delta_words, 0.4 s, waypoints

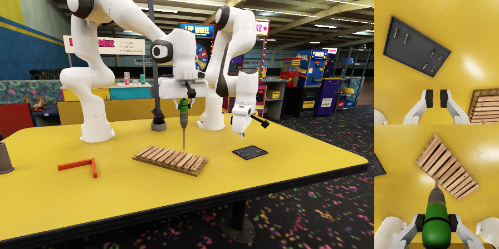R -12 157 750, 0 100 2, -95 1 -31, 36. L 253 298 791, 0 100 0, -50 0 -86, 11. Camera 401, 0 30 95, 100 -1 0

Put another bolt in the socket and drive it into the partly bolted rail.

R up 1 tipaway 0 close 36 L right 22 down 40 near 1 cw 27
